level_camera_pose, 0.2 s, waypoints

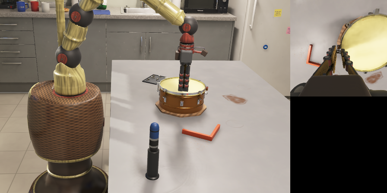R 193 537 1416, 0 100 1, 9 -1 100, 15. Base. Camera 694, 1 39 92, 100 -3 0
R548634604500600501509499600015 B500500500

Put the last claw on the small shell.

R548636604500600501509499600000
